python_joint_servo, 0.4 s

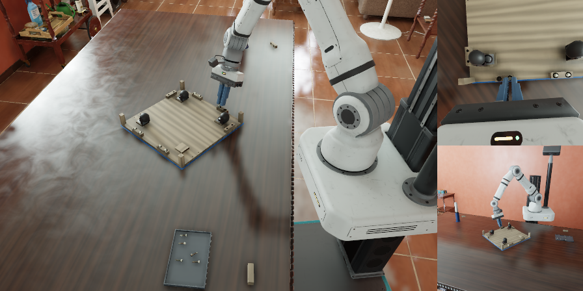R joints 59 40 110 32 43 -128, 372 -370 42, 24 29 -93, 68 -73 -5, 6. Torso joints 455. Base. Camera 486 645 776, -7 -73 -68, -99 10 0
arm.servo_j([1.035, 0.693, 1.919, 0.554, 0.746, -2.234])
arm.gripper.move(0.006)
torso.move(0.455)
base.move(0.000, 0.000, 0.000)

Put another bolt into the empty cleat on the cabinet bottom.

arm.servo_j([1.037, 0.699, 1.917, 0.555, 0.743, -2.237])
arm.gripper.move(0.005)
